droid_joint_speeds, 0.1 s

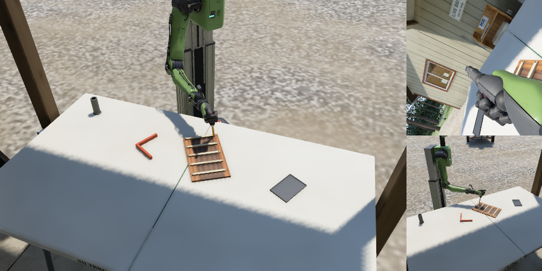R joints 6 19 80 2 121, 634 -286 199, 83 55 11, 56 -81 -19, 0, tips 67 95 80, 22 34 64, 5 31 59, -11 29 57. Torso joints 763. Base. Camera 1699 -1058 1197, -65 40 -65, 53 85 -1

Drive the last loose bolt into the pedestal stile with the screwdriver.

[0.07, 0.02, -0.05, -0.15, 0.13, 1.00, 0.000, 0.000, 0.000, 0.000, 0.000, 0.000, 0.000, 0.000, 0.000, 0.000, 0.000, 0.000, 0.000, 0.000, 0.000, 0.00]
